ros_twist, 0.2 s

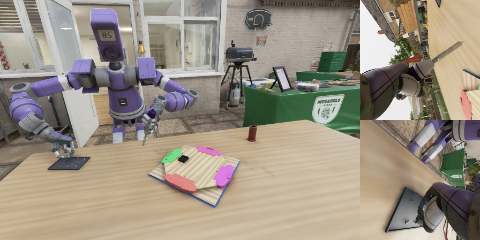R 452 -232 24, 63 29 -72, -68 66 -33, 0, tips 17 40 107, 19 51 108, 7 44 67, -10 42 59. L 568 198 175, 88 32 -34, -39 90 -18, 0, tips 35 -63 102, 19 -36 71, 6 -35 70, -9 -31 64. Base. Camera 1214 188 464, -92 17 -36, 19 98 -3

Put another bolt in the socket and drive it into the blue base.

right_twist: {linear: {x: 0.000, y: 0.000, z: 0.000}, angular: {x: 0.00, y: 0.00, z: 0.00}}
right_gripper: {position: 0.000}
right_thumb: {thumb_x: 0.000, thumb_y: 0.000, thumb_z: 0.000}
right_index: {index_x: 0.000, index_y: 0.000, index_z: 0.000}
right_middle: {middle_x: 0.000, middle_y: 0.000, middle_z: 0.000}
right_ring: {ring_x: 0.000, ring_y: 0.000, ring_z: 0.000}
left_twist: {linear: {x: -0.009, y: 0.226, z: 0.045}, angular: {x: 0.57, y: -0.30, z: 0.03}}
left_gripper: {position: 0.000}
left_thumb: {thumb_x: 0.000, thumb_y: 0.000, thumb_z: 0.000}
left_index: {index_x: 0.000, index_y: 0.000, index_z: 0.000}
left_middle: {middle_x: 0.000, middle_y: 0.000, middle_z: 0.000}
left_ring: {ring_x: 0.000, ring_y: 0.000, ring_z: 0.000}
cmd_vel: {linear: {x: 0.000, y: 0.000}, angular: {z: 0.00}}
